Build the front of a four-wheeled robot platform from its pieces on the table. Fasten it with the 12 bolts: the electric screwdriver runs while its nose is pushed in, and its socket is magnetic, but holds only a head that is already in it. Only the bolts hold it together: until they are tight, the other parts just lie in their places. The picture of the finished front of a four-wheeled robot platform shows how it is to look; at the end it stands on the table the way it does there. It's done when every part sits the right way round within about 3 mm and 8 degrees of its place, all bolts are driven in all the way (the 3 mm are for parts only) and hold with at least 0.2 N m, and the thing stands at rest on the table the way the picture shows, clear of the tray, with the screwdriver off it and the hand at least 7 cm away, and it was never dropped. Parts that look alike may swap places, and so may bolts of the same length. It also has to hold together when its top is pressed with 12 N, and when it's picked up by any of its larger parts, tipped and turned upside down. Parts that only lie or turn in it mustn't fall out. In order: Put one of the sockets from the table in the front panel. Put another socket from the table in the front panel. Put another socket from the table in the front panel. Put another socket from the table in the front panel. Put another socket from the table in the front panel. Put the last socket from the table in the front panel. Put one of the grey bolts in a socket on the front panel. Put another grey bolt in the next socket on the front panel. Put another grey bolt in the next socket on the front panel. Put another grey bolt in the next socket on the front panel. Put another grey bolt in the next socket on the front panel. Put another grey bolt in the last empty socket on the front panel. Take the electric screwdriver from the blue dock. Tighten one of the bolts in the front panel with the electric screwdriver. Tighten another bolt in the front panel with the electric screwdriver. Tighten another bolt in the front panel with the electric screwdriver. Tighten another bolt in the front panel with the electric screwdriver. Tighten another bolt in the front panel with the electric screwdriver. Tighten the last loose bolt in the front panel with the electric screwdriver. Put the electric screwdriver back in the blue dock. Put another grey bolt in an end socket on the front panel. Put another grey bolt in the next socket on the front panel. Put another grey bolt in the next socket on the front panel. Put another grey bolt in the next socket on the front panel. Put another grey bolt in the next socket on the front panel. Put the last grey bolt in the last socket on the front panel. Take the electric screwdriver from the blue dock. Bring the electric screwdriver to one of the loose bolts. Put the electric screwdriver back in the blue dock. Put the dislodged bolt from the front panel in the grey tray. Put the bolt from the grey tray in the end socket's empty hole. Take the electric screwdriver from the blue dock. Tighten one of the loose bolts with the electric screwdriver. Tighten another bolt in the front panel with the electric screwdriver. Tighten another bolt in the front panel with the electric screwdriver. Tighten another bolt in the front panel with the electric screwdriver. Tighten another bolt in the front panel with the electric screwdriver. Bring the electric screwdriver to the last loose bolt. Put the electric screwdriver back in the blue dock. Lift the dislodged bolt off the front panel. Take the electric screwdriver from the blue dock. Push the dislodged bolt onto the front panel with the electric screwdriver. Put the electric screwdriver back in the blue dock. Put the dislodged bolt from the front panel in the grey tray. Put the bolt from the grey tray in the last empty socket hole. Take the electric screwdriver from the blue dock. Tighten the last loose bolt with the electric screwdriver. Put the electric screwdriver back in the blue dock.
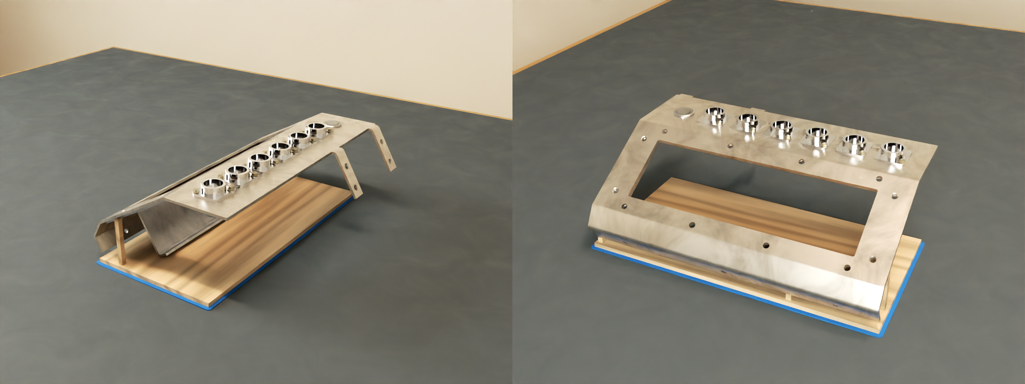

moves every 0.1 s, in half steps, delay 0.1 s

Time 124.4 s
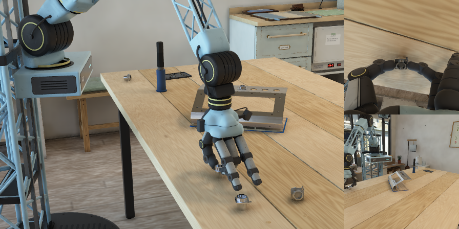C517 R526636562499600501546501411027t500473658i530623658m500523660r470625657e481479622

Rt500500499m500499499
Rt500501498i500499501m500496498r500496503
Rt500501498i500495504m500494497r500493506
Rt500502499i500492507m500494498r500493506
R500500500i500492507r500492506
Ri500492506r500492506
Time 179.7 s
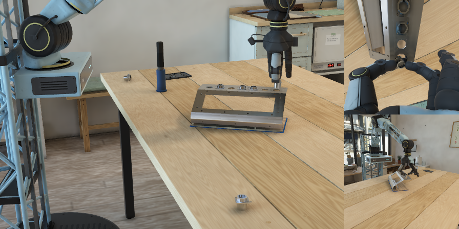C517 R588606678500600499531500595019t500476658i530600674m500518660r470603672e491479649

hold
hold
hold
hold
Rt500503498
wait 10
R500500500503498503500
R500502500511498509500
R504506498520498514500
R504508498524496515500
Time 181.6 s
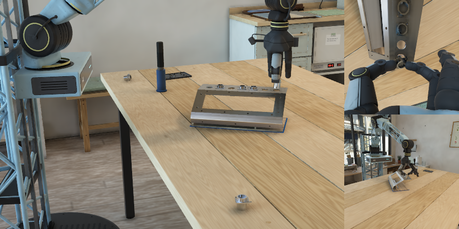C517 R588606679497600503530498595019t500476658i530600674m500518660r470600674e492481647

R504506498521496518500
R508506496517500527500
R511508496512500529500
R507508498507500519500
R503506500501500508500m500495498
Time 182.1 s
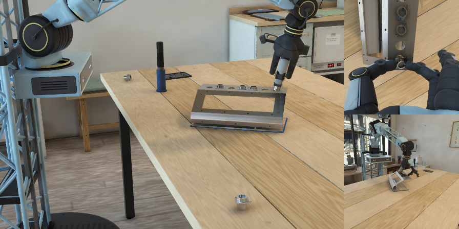C517 R589608678477596519530488595020t500476658i530600674m500519660r470600674e501497640

R501506498
R504506498
hold
R503502497498500496500
R500502497496500486500e479470488
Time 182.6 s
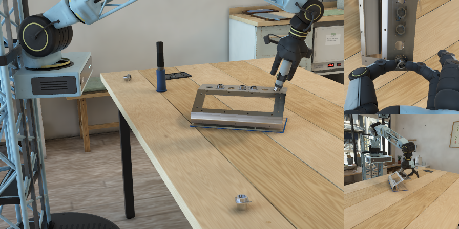C517 R590609679474594520530489595020t500476658i530600674m500519660r470600674e503501641

R494502498494500476500
R491502498492500472500
R490504499492500472500
R490504499492500472500
R490506499494500476500
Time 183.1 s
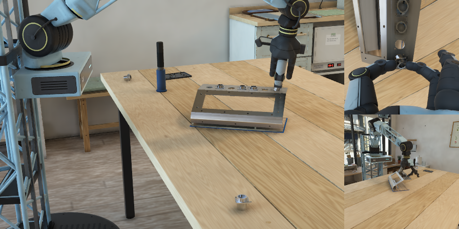C517 R589609679492599515528488595020t500476657i530600674m500520660r470600674e495488639

R493508499496500486500
R497510497
R501500498500500500500t500502500
R498500499
hold
